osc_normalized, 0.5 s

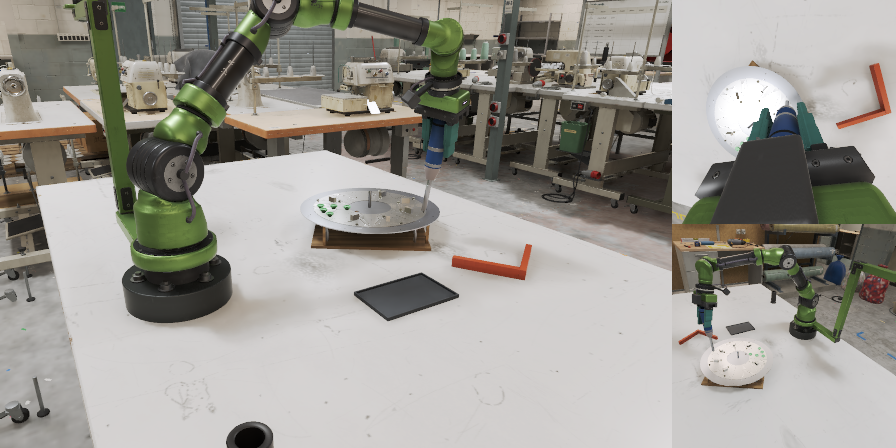R 546 -16 197, 22 20 -95, 30 -95 -13, 37. Camera -172 -743 401, 51 79 -35, 84 -54 1

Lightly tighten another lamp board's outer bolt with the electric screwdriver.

[-0.050, 0.112, 0.011, -0.182, -0.079, 0.008, 0.99]
